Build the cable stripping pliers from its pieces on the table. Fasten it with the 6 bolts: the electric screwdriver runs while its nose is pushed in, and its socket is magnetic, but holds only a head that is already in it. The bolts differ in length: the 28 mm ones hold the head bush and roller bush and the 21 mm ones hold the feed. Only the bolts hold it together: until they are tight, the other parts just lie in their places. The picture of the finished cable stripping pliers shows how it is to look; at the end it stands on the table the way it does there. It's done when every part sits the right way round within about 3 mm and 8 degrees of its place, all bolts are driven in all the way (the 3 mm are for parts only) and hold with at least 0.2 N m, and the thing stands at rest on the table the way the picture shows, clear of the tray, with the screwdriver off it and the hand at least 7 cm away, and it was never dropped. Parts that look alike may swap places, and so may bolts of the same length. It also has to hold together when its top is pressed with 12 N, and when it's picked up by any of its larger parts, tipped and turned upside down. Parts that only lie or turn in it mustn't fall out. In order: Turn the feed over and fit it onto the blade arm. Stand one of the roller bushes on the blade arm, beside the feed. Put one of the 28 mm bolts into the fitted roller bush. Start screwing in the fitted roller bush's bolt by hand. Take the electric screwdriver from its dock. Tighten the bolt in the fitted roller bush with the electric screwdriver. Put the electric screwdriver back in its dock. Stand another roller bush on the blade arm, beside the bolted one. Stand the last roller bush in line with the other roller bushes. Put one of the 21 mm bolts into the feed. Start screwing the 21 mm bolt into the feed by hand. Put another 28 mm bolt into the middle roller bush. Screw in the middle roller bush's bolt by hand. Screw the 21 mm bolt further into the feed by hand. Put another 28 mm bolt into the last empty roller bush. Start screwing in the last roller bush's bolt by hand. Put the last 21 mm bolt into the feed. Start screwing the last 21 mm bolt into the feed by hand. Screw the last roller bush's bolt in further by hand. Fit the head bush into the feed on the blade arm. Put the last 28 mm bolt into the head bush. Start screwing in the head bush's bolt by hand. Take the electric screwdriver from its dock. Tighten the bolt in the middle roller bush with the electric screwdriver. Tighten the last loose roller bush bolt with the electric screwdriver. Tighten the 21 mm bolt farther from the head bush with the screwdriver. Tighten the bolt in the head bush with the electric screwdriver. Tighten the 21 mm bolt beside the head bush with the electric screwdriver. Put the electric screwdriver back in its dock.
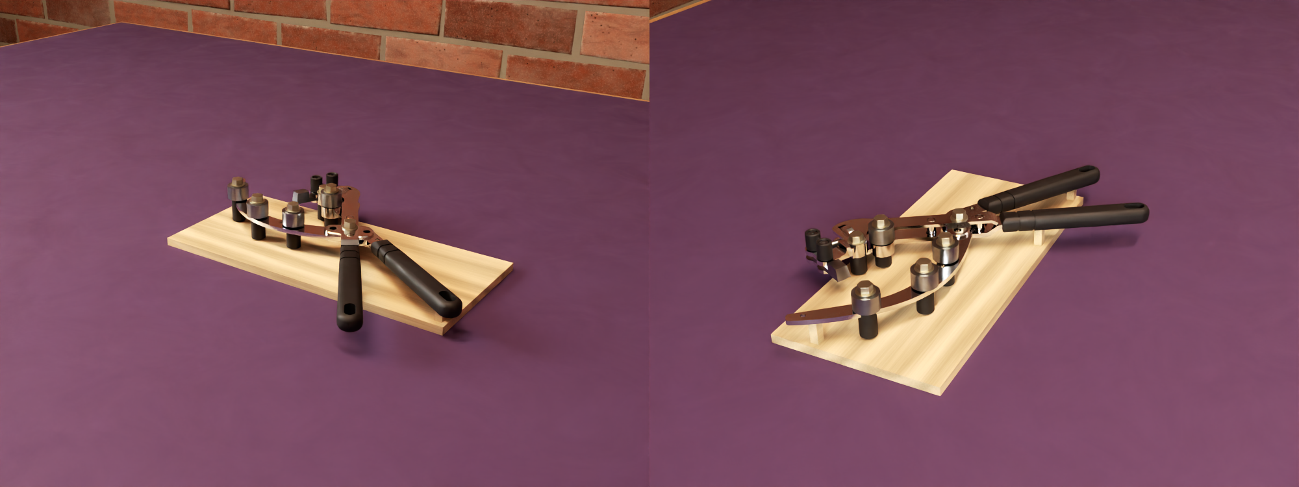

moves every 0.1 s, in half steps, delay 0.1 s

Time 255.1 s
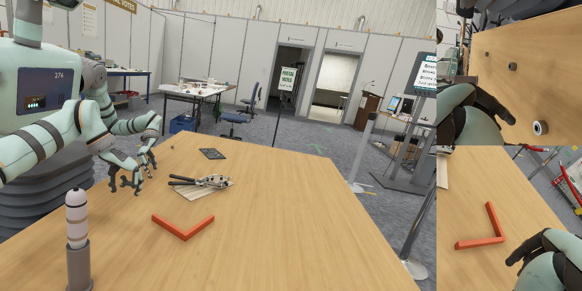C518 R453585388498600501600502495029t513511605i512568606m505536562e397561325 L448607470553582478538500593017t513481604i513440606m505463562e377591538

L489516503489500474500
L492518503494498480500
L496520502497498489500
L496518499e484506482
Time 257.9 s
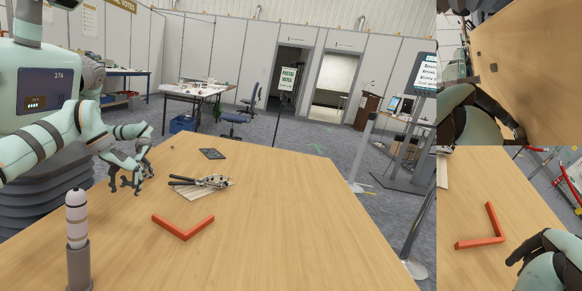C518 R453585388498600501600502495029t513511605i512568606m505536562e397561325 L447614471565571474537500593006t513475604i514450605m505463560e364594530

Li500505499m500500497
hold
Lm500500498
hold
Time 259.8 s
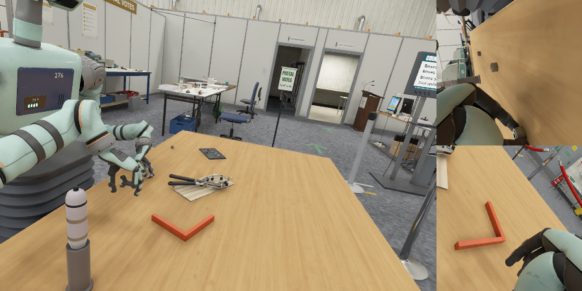C518 R453585388498600501600502495029t513511605i512568606m505536562e397561325 L448613471565571474537499593006t513475604i513450606m506463556e364593531

L500484500505500515500
L501488499509502525500
L504492498512502531500i501505499e575488528
L504494498513500533500
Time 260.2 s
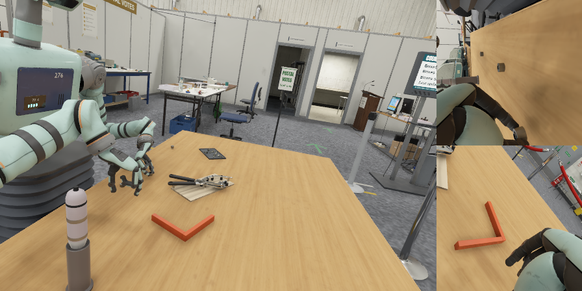C518 R453585388498600501600502495029t513511605i512568606m505536562e397561325 L448611470554581478538499593006t513475604i513450605m506463556e376591536

L504494498514500535500t501494499
L503492500514500535500
L504494498514500535500
L506496497513500533500e577474508
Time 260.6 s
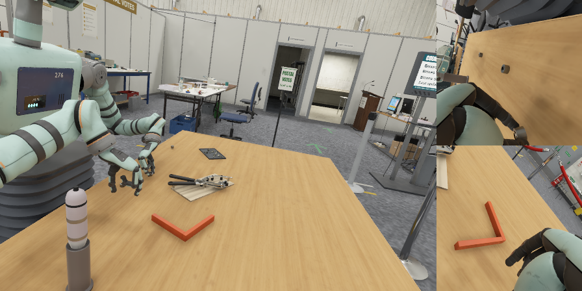C518 R453585388498600501600502495029t513511605i512568606m505536562e397561325 L448610471530595488538500593006t513475604i513450606m506463556e394585542

L504494498513500533500
L503494497514500535500
L504494496514500535500
L504496496513500533500
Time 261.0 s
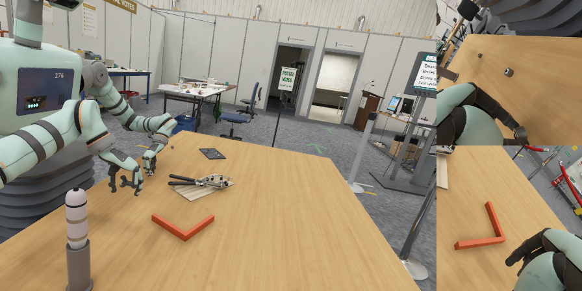C518 R453585388498600501600502495029t513511605i512568606m505536562e397561325 L448610470504600499538500593006t513475605i513450606m506463556e410578543

L504496498513500533500e555478482
L504498498513500533500
L504498496513500533500
L506498497513500533500
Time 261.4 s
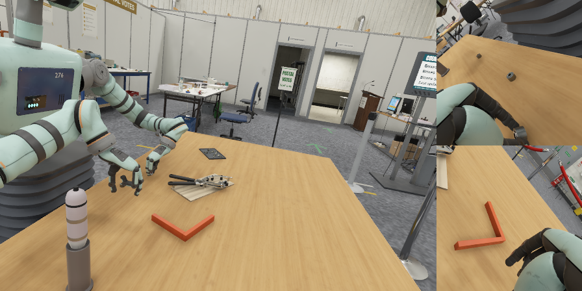C518 R453585388498600501600502495029t513511605i512568606m505536562e397561325 L449610470478597509538500593005t513475605i513450606m506463556e421573539

L504498498513500533500
L504500498515500533500
L504500498515500533500
L503500497513500533500
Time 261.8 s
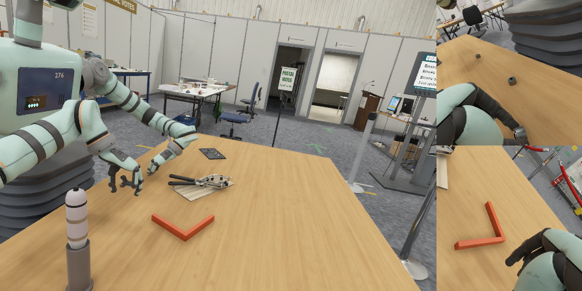C518 R453585388498600501600502495029t513511605i512568606m505536562e397561325 L449610470456588518538500593005t513475605i513450606m506463556e429570536

L503502497511500529500
L501504499512500525500
L500504500508500518500
L497506500503500508500
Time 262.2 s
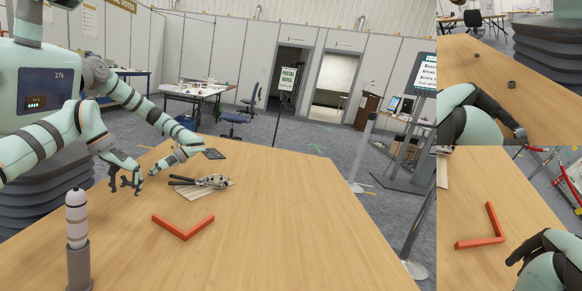C518 R453585388498600501600502495029t513511605i512568606m505536562e397561325 L450611470435572526538500593005t513475605i513450606m506463556e437567528

L497506500
L497504500
Lt500497499i500503499
L499498499500500500500t500499500i500501500
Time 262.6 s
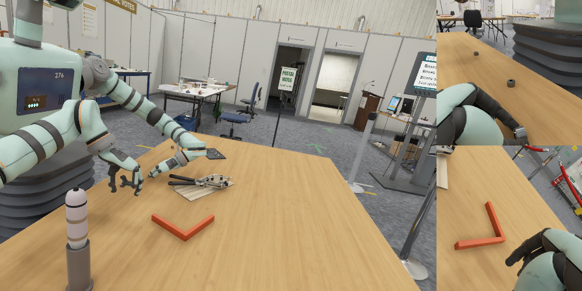C518 R453585388498600501600502495029t513511605i512568606m505536562e397561325 L450613470434570526538501593005t513475605i513450606m506463556e437567527

Lt500501500i500499500
Lt500502500i500498500
Lt500503500i500498500
Lt500503500i500497500
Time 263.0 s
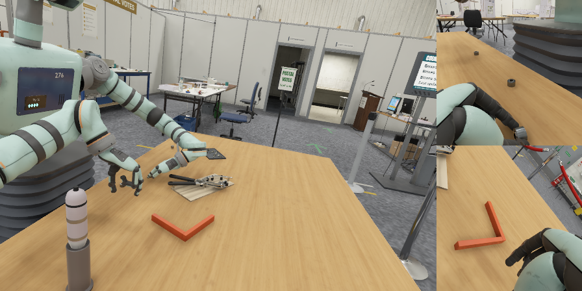C518 R453585388498600501600502495029t513511605i512568606m505536562e397561325 L450613470434570526538501593008t513476605i513449606m506463556e437567527

Lt500504500i500493500m500500502
Lt500502500i500494499m500500504
Lt500501500i500496499m500500504
Lt500499500m500500504
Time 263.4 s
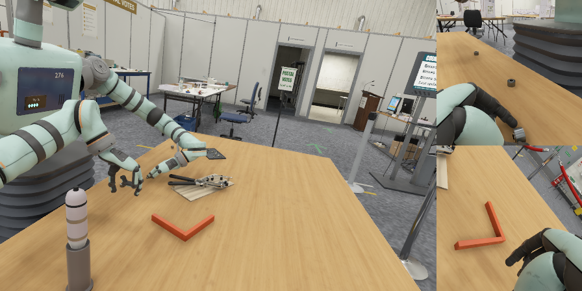C518 R453585388498600501600502495029t513511605i512568606m505536562e397561325 L450613470434570526538501593014t513480605i513442606m506463558e437567527

L497496500i499500500m500500503
L497494500499500499500
L496494502497500492500
L496494502492500479500m500500501
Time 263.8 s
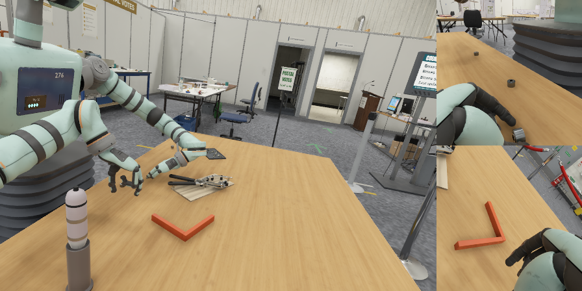C518 R453585388498600501600502495029t513511605i512568606m505536562e397561325 L450612470435571526538501593014t513479605i513442605m506463561e436567528

L496494502489500471500
L493494502486500468500e468518525
L492494503486500468500
L493494505487500467500
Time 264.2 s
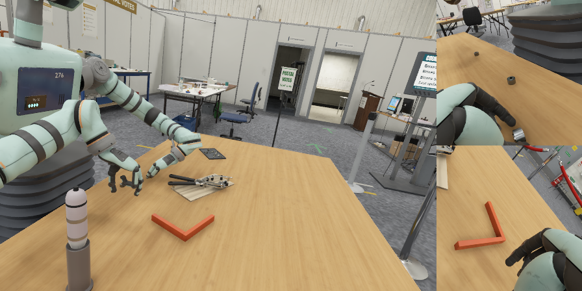C518 R453585388498600501600502495029t513511605i512568606m505536562e397561325 L449612470450584520538501593014t513479605i512442605m506463562e431570533

L494496503486500465500
L493496502486500465500
L490496502487500467500e452526516
L492496503486500468500
